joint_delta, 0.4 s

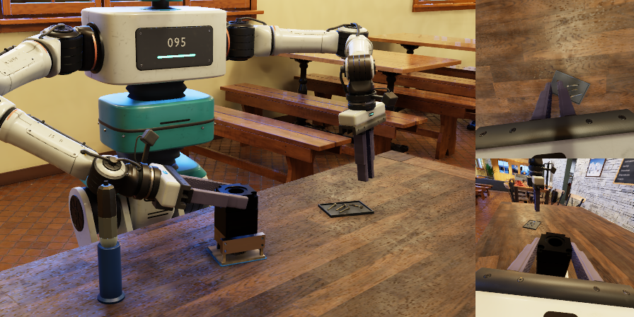R joints 78 55 -109 101 5 28 61, 473 -50 886, 20 94 -26, 98 -21 0, 68. L joints 90 66 -95 110 -99 87 56, 439 355 853, 7 12 -99, 21 -97 -10, 14. Torso joints 316. Base. Camera 1441 -697 1311, -79 54 -29, 56 83 2

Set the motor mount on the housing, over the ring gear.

R500494498489497511500516 B500500500
